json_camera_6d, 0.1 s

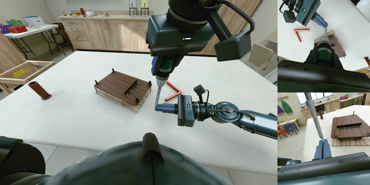R 79 61 374, -93 -3 36, 28 -68 68, 2. L 67 -65 260, -8 44 90, -97 16 -16, 37. Base. Head 6 45. Camera 436, 0 -71 -71
{"right": {"position": [0.079, 0.061, 0.374], "rotation": [-0.224, -0.734, -0.641, 0.279, -0.678, 0.680], "gripper": 0.002}, "left": {"position": [0.067, -0.065, 0.260], "rotation": [0.217, 0.885, -0.411, -0.973, 0.163, -0.163], "gripper": 0.037}, "base": [0.000, 0.000, 0.000], "head": [0.104, 0.784]}

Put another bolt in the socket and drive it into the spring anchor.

{"right": {"position": [0.079, 0.058, 0.371], "rotation": [-0.223, -0.735, -0.641, 0.279, -0.678, 0.680], "gripper": 0.000}, "left": {"position": [0.066, -0.065, 0.258], "rotation": [0.342, 0.858, -0.384, -0.932, 0.256, -0.256], "gripper": 0.000}, "base": [0.000, 0.000, 0.000], "head": [0.107, 0.787]}
